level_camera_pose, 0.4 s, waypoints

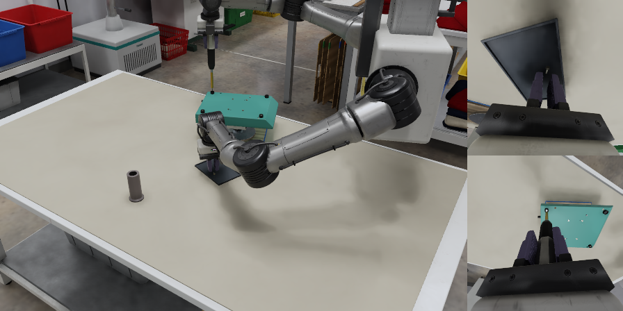R -89 566 1695, -1 99 11, 100 0 3, 28. L -76 872 1314, -1 100 7, -98 1 -22, 12. Base. Camera 899, 0 53 85, 100 1 0
R478642674499599511600500503028 L481718579499600507402501478012 B500500500

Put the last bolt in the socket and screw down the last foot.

R477644674499599511600500503000 L481721579499600507403501477012
